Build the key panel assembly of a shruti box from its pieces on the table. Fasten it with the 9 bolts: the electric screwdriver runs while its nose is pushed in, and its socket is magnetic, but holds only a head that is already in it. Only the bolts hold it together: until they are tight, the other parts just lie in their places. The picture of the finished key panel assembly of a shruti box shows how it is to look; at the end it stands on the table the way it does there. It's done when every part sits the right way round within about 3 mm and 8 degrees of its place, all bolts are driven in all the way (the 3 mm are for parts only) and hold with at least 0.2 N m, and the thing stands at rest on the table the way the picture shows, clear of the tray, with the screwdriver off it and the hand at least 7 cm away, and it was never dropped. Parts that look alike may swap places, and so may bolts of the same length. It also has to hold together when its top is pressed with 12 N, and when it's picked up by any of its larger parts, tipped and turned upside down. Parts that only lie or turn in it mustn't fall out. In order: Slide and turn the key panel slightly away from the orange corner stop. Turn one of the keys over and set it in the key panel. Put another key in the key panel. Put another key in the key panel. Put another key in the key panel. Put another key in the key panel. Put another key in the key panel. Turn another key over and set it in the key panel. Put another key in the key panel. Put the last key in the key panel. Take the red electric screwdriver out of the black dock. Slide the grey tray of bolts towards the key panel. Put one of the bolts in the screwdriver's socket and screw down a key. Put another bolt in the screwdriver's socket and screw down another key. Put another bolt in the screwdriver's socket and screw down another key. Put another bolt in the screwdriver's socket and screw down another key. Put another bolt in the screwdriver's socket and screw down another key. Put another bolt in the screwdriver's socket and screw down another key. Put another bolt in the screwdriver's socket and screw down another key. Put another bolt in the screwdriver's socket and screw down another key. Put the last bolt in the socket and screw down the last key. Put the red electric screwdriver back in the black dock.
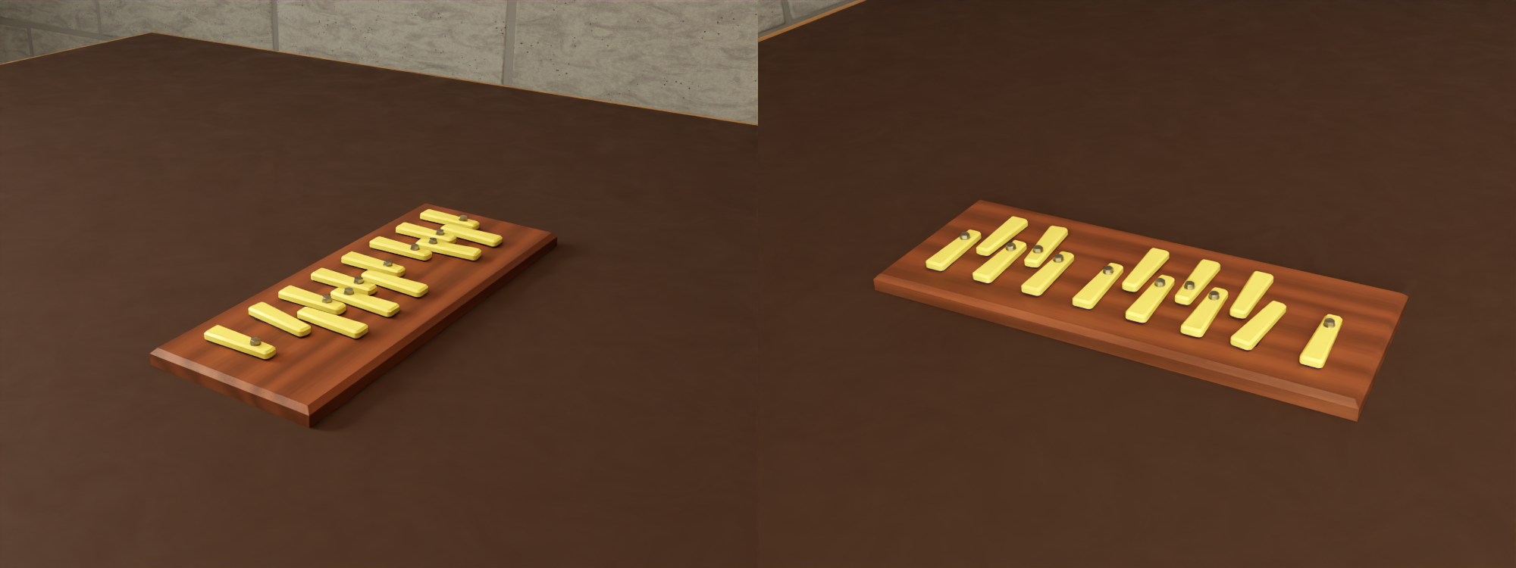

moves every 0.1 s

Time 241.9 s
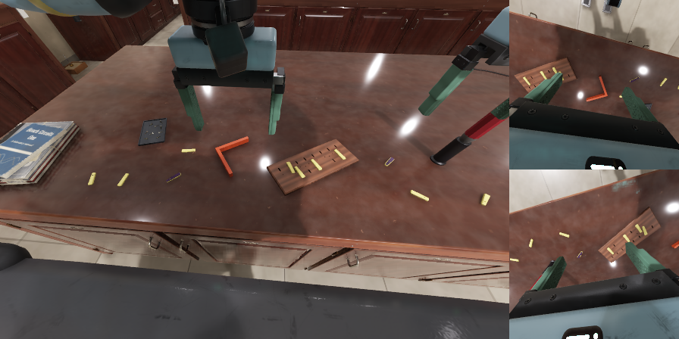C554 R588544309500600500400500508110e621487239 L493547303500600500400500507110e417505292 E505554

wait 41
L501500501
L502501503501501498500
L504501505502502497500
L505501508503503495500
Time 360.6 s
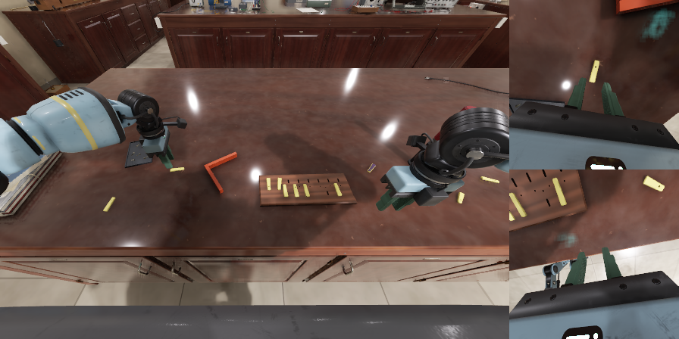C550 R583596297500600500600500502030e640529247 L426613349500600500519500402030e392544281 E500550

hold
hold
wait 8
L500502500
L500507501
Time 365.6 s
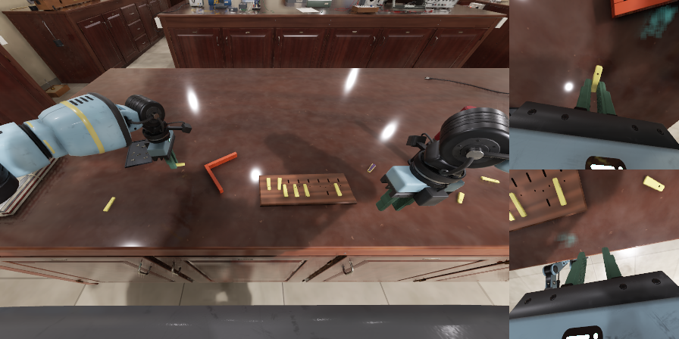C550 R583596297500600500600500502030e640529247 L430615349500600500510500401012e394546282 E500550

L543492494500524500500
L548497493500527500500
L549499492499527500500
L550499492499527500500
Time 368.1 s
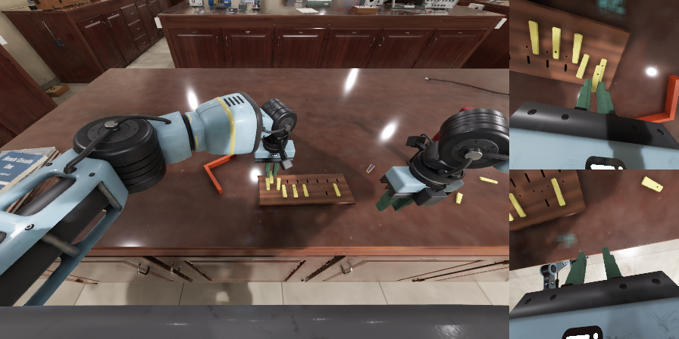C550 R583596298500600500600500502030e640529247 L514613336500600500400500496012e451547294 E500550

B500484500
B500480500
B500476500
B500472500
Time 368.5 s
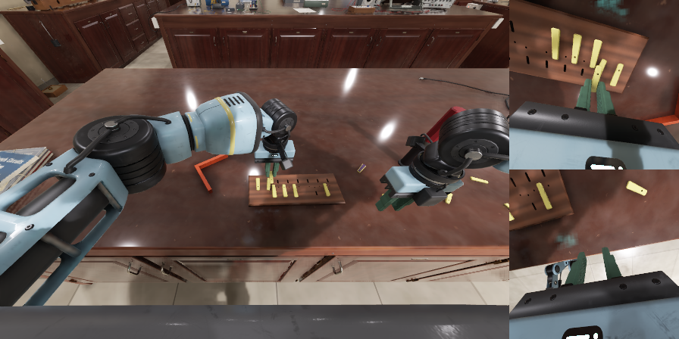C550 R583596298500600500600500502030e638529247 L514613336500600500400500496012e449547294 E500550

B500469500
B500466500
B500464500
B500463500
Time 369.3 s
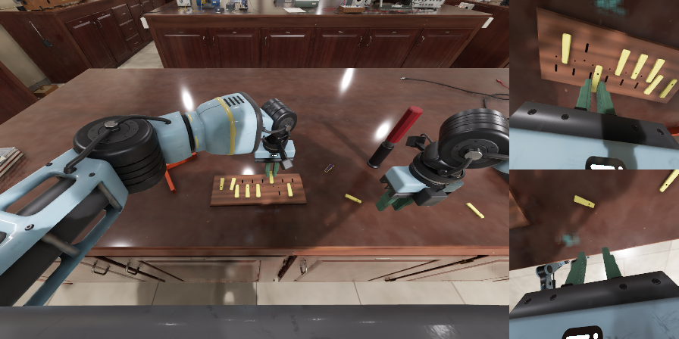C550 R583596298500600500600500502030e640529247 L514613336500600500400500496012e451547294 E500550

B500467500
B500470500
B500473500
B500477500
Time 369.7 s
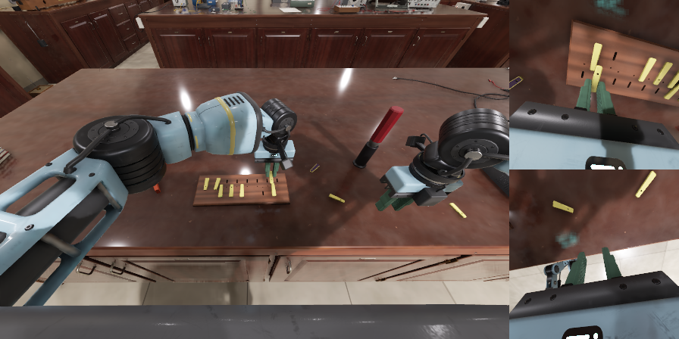C550 R583596298500600500600500502030e638529247 L514613336500600500400500496012e449547294 E500550

B500481499
B500486499
B500491500
B500496501
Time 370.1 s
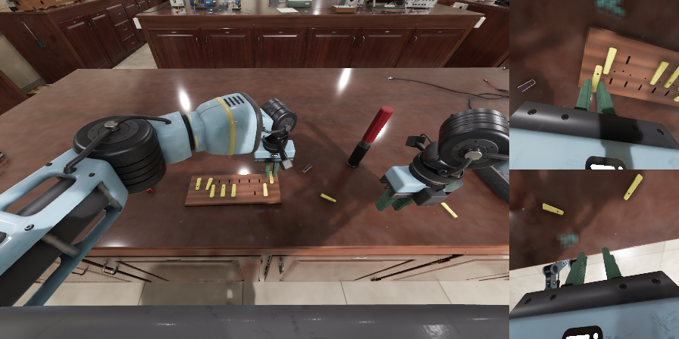C550 R583596298500600500600500502030e639529247 L514613336500600500400500496012e450547294 E500550

hold
hold
hold
hold
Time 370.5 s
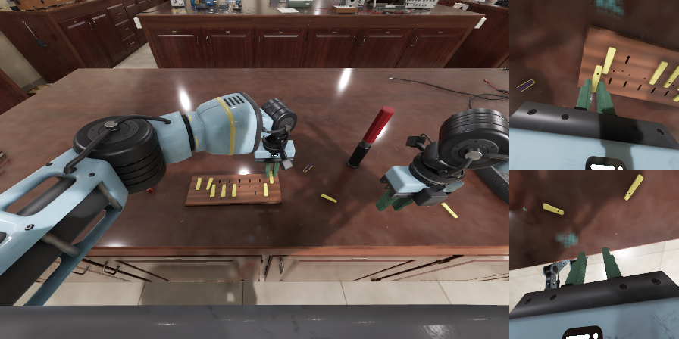C550 R583596298500600500600500502030e640529247 L514613336500600500400500496012e451547294 E500550

hold
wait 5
L500501500
L500505500
L500510500
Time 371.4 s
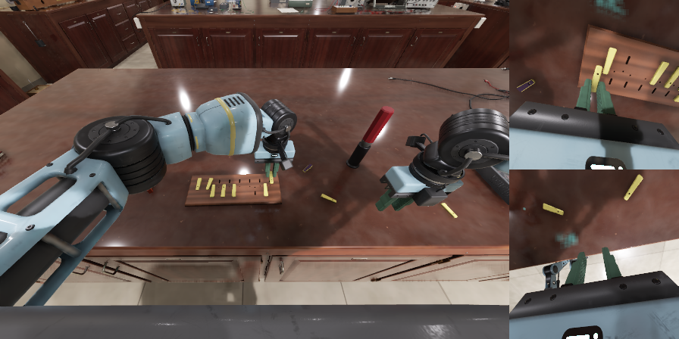C550 R583596298500600500600500502030e640529247 L514613336500600500400500496012e451547294 E500550

L500512500
L500511500
L500509501
L500507501
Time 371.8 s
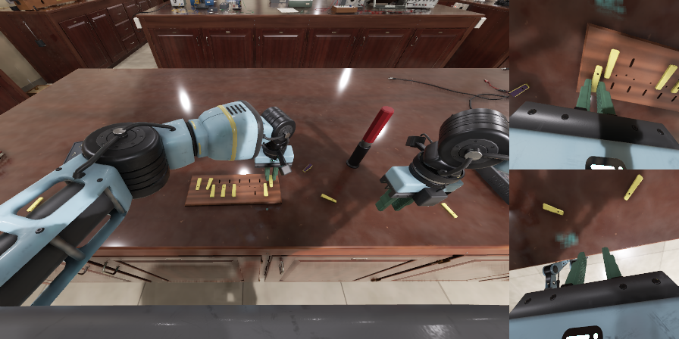C550 R583596298500600500600500502030e640529247 L514619337500600500400500496012e452550294 E500550

L500504500
hold
hold
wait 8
L499500501
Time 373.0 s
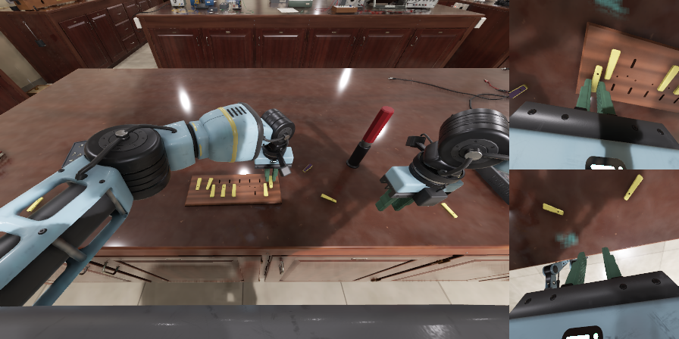C550 R583596298500600500600500502030e640529247 L514620337500600500400500496012e452551294 E500550

hold
L499501500
L500503500
L500503500
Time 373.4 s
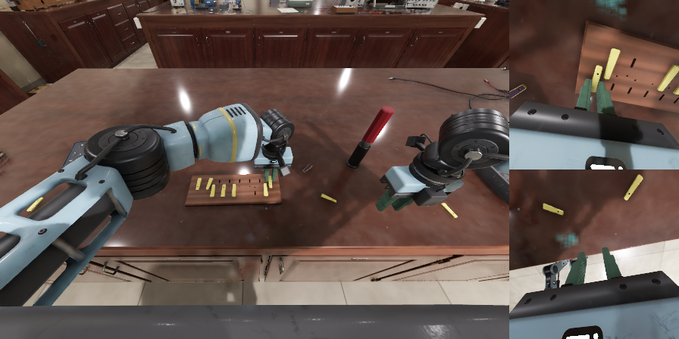C550 R583596298500600500600500502030e640529247 L514620337500600500400500496012e452551294 E500550

L500503500
L500503500
L500503500
L500500500
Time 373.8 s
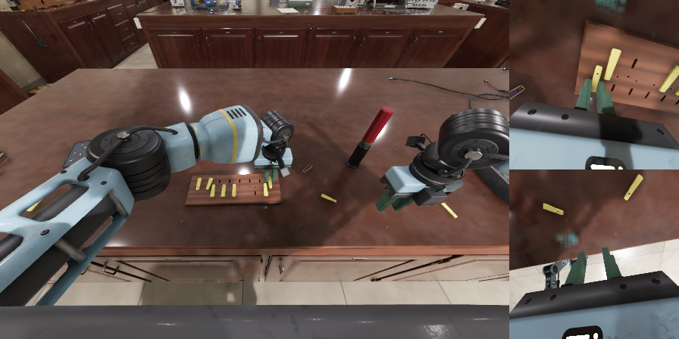C550 R583596298500600500600500502030e640529247 L514621337500600500400500496012e452551294 E500550

hold
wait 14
L500500500500500500515
L500500500500500500507
hold
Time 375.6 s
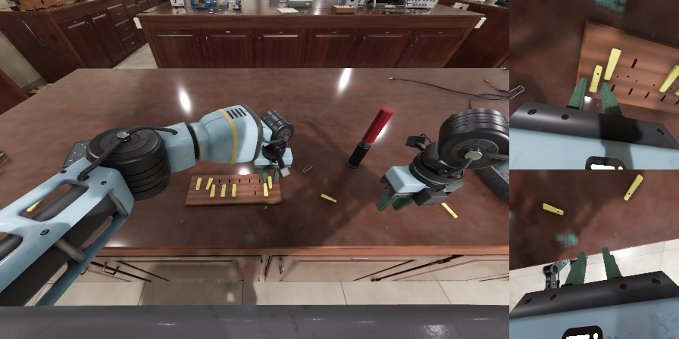C550 R583596298500600500600500502030e640529247 L514621337500600500400500496027e452551294 E500550

L500500500500500500495
hold
hold
hold
L500500500500500500497
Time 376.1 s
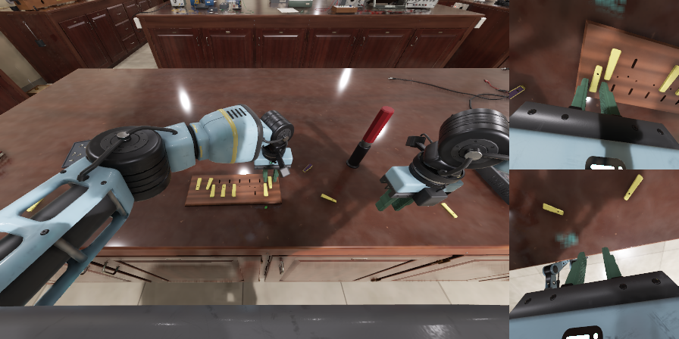C550 R583596298500600500600500502030e640529247 L514621337500600500400500496022e452551294 E500550

L500499500
R502501502500495500500 L500493500
R505503504500489500500 L499486500500499500511
R508505506500483500500 L490482499500494500500
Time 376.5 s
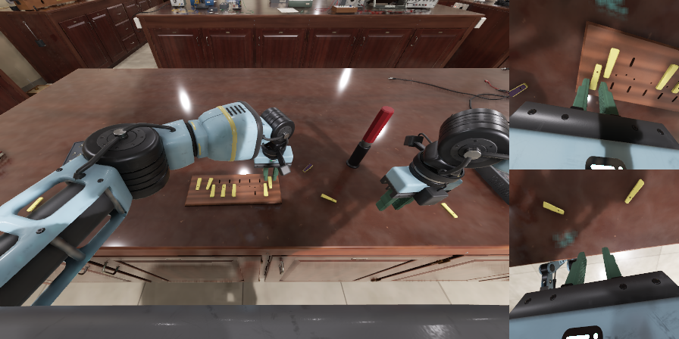C550 R584597298500600500599500510030e640529247 L514618337500600500400500496019e451550294 E500550

R510506508500477500500 L478483497500487500500
R512506511500471500500 L465487495500479500500
R514508513500467500500 L455493494500472500500
R515509514500465500500e500501501 L450497494500469500500
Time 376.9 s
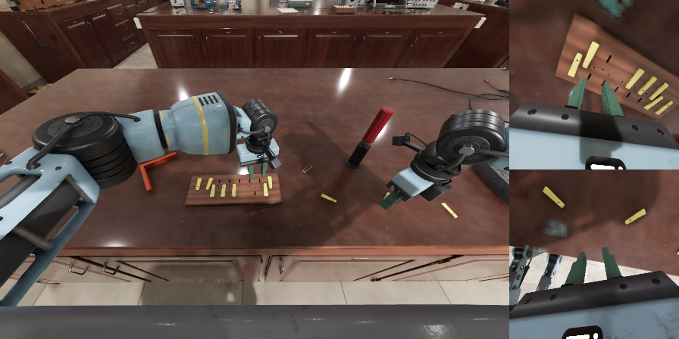C550 R589600303500600500587500549030e640531247 L500612335500600501406500467030e435546295 E500550

R516509514500464500500 L449499493499469500500
R516509513500463500500 L449499493499468500500
R516509513501463500500 L449500493499468500500
R516509514501464500500e499501503 L449498493500468500500
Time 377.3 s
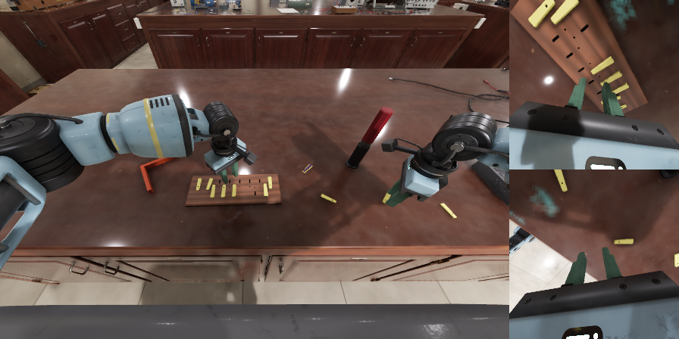C550 R595604308500600499555501584030e640533248 L480613332500600500427500431030e413545292 E500550

R516509514500464500500 L449498493500468500500
R516509514500463500500 L449498494499468500500
R516510513500463500500 L449500494499469500500
R516509513501463500500 L449498494500469500500
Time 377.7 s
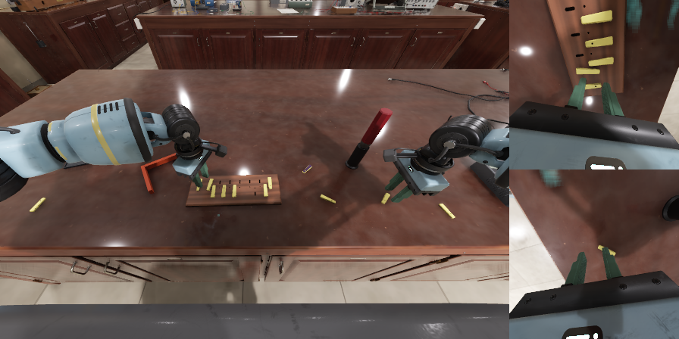C550 R603609315499600500496500600030e639535250 L456613329500600500473500404030e395545283 E500550

R516509513500464500500e497500506 L449498493500468500500
R514508513500467500500 L449498493499468500500
R512508511500470500500 L449499493499468500500
R511507509501475499500 L450500493499469501500
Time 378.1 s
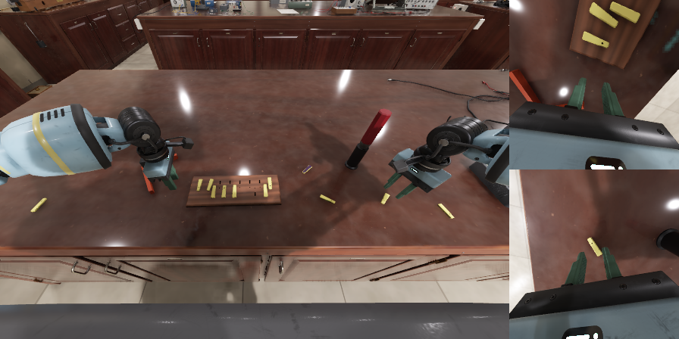C550 R609614321499600499449500586030e638536253 L433613326500600500521500402030e380545272 E500550

R509504508501479499500 L450498493500469501500
R507503506500484500500 L449498493500468500500
R505503504500489500500 L448499493500468500500
R503502502500494500500 L448499493500469500500
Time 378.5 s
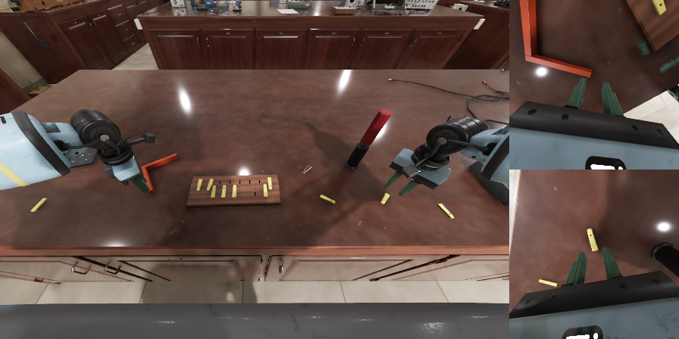C550 R612616324500600500429500571030e637537254 L411612323500600500564500423030e369544260 E500550

L449499493500469500500
L449499493500468500500
L449499493500469501500
L448499493500472501500
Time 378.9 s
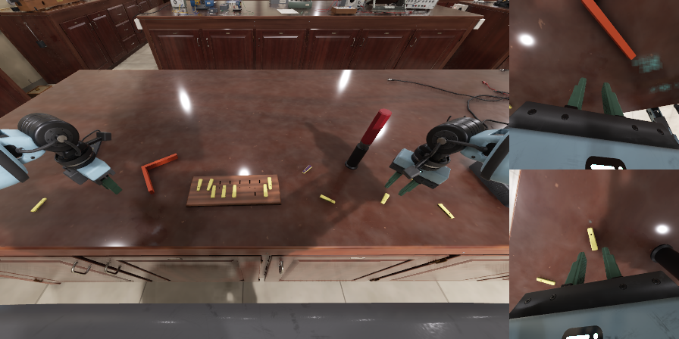C550 R613616324500600500428500569030e637537254 L389611320500600500592500461030e363544248 E500550

L448500493500475500500
L448501493500480500500
L449502494500485500500
L450503493500491500500
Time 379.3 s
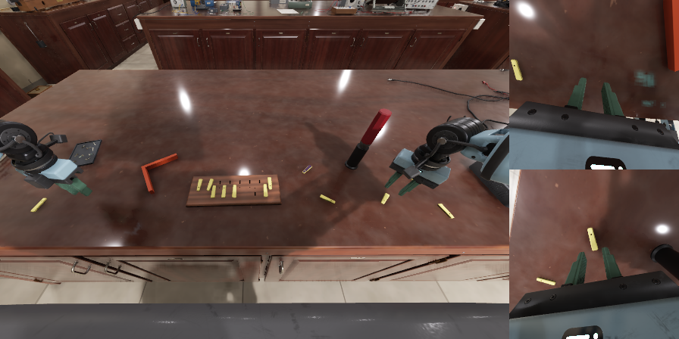C550 R613616324500600500428500569030e637537254 L366612317500600500600500491030e360544241 E500550

L450503493500495501500
L449504494
L450505494
L454505494500500500500
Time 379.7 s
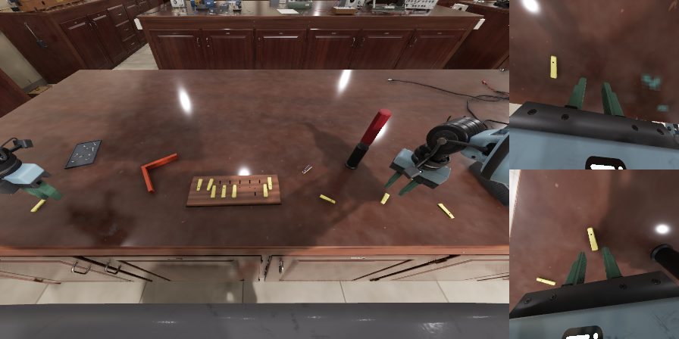C550 R613616324500600500428500569030e637537254 L347613314500600500600500496030e359545240 E500550

L459504495
L466503496
L472502496
L479502497
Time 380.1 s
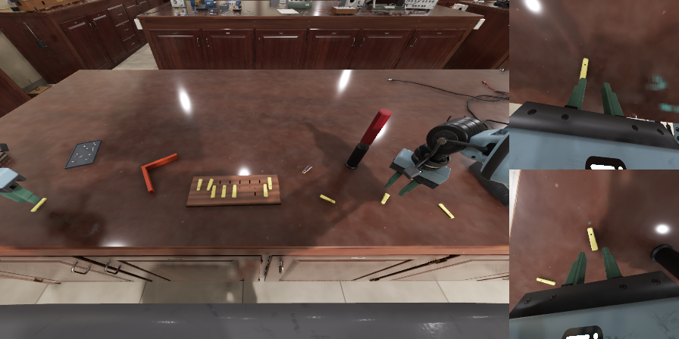C550 R613616324500600500428500569030e637537254 L331615312501600500600499496030e361546243 E500550

L485502498e501498506
Re500497501 L492501499
hold
hold
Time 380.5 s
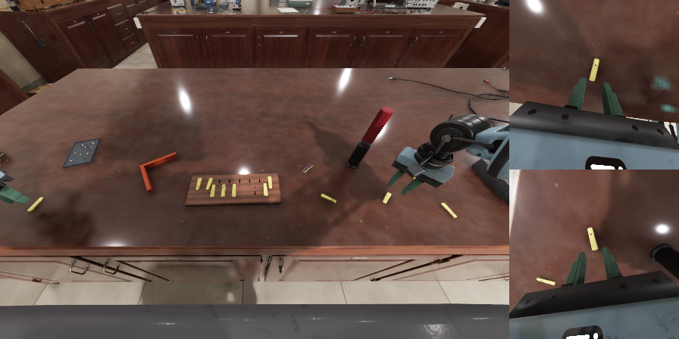C550 R613614323500600500428500569030e637534254 L325613310500600500600500496030e361543244 E500550

hold
L500500501
hold
hold
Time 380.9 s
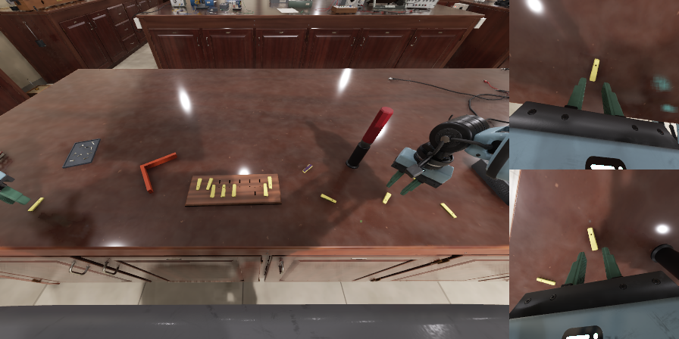C550 R613614323500600500428500569030e637535254 L325614310500600500600500496030e361544244 E500550

hold
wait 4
R500505500
R499511499
R499514499
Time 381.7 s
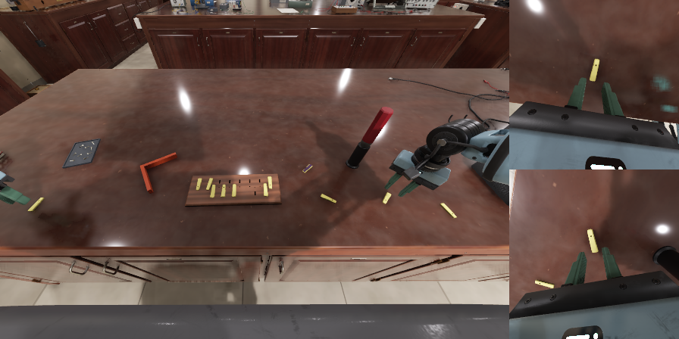C550 R612617323500600500428500569030e637536254 L325614310500600500600500496030e361544244 E500550

R499515499
R499514500
R500512500
R500509500
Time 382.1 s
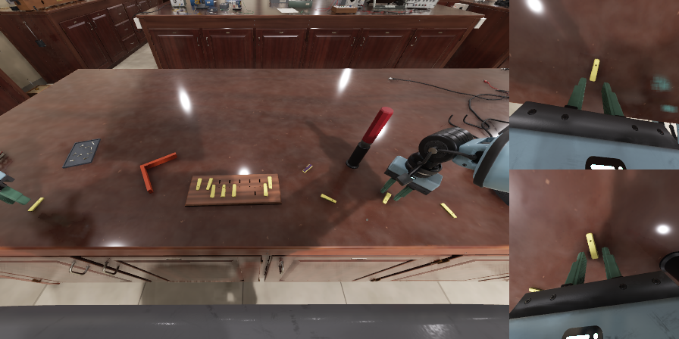C550 R612623323500600500428500569030e636538256 L325614310500600500600500496030e361544244 E500550

R500507500
R500504500
hold
hold
R500500500500499500495
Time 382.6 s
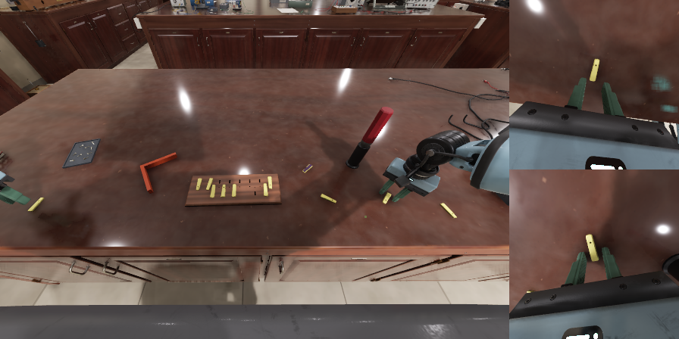C550 R612624323500600500428500569030e636538256 L325614310500600500600500496030e361544244 E500550

hold
R500500500500500500495
R500500500500500500495
R500500500500500500495
